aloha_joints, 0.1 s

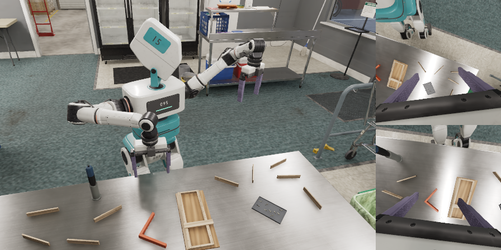R joints 128 44 -115 95 -63 91 -113, 464 -244 264, 0 0 -100, 38 93 0, 128. L joints -26 137 54 72 128 -115 30, 420 352 458, 0 0 -100, -12 99 0, 128. Torso joints 306. Base. Camera 1195 -583 1035, -68 49 -55, 57 82 3
[-0.462, 2.394, 0.944, 1.251, 2.226, -2.005, 0.517, 1.00, 2.239, 0.771, -2.014, 1.657, -1.105, 1.591, -1.972, 1.00, 0.306, 0.000, 0.000, 0.000]

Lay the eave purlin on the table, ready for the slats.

[-0.473, 2.411, 0.947, 1.240, 2.231, -2.002, 0.512, 1.00, 2.244, 0.791, -2.014, 1.672, -1.111, 1.590, -1.971, 1.00, 0.306, 0.000, 0.000, 0.092]
